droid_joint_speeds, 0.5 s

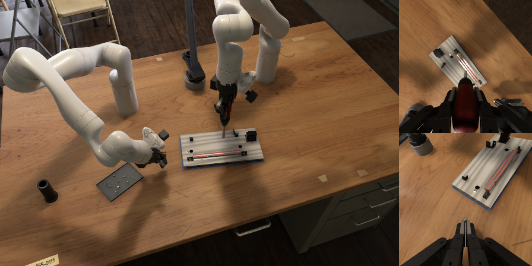R joints -41 61 -59 97 19 67 94, 418 -263 96, -39 45 -80, 88 44 -18, 2. L joints 77 42 69 73 -39 89 -56, 437 -29 276, 0 0 -100, 67 -75 0, 32. Camera 1155 -357 1109, -60 20 -77, 31 95 0

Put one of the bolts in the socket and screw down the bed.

[0.02, 0.41, -0.14, -0.05, -0.28, -0.20, 0.09, 1.00, 0.04, -0.05, -0.14, 0.00, 0.09, -0.05, 0.53, 1.00]
